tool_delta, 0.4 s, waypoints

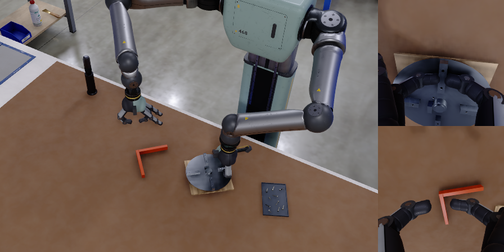R -183 1345 1275, 0 100 0, 99 0 16, 26, tips 0 -23 129, 23 103 129, 0 21 130, -23 97 134. L 174 1452 1128, -2 100 9, 16 9 -98, 5, tips 0 14 129, 23 -91 138, 0 -9 130, -23 -90 139. Base. Camera 1477, 2 73 68, 100 -2 0

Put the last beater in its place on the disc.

R500500500500500500501t500500500i500500500m500500500r500505495 L500500501500500500507t500505500i500500500m500495500r500499500
